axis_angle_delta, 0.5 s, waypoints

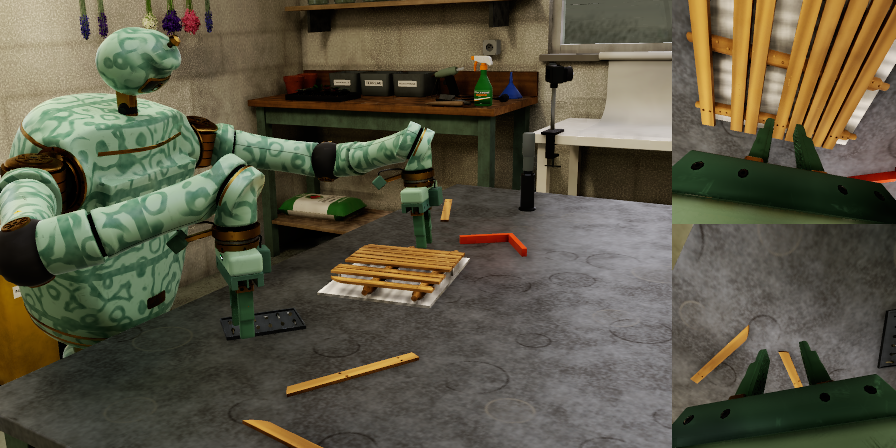R 560 -298 882, -1 0 -100, -69 72 0, 43. L 653 290 849, 8 0 -100, 0 100 0, 28. Base. Camera 1126 -1182 1314, -40 88 -26, 91 41 -4

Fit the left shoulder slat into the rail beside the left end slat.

right position: 8.6 7.2 -4.4; rotation: 0.00 -0.02 1.00 7.8; gripper: 4.7
left position: 0.1 -0.1 1.1; rotation: -0.21 0.96 0.21 0.1
base: 0.0 0.0 0.0
